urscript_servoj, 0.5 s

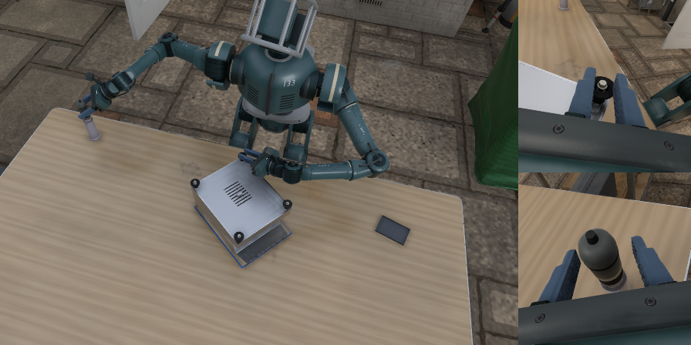R joints 114 128 -110 114 -151 59 60, 271 -717 162, 42 -73 -53, -87 -50 -1, 60. L joints 65 40 -77 112 -44 47 107, 326 -43 182, -37 -89 -27, -92 40 -4, 22. Torso joints 312. Base. Camera 1210 154 1332, -58 -9 -81, -23 97 6
servoj([1.9944, 2.2262, -1.9249, 1.9909, -2.6342, 1.0335, 1.0537]) # right
rq_move(117) # right
servoj([1.1389, 0.7028, -1.3502, 1.9523, -0.7601, 0.8257, 1.8748]) # left
rq_move(205) # left
set_torso([0.312])
set_base([0.000, 0.000, 0.0000])

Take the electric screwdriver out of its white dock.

servoj([1.9972, 2.2156, -1.9338, 1.9726, -2.6363, 1.0229, 1.0568]) # right
rq_move(209) # right
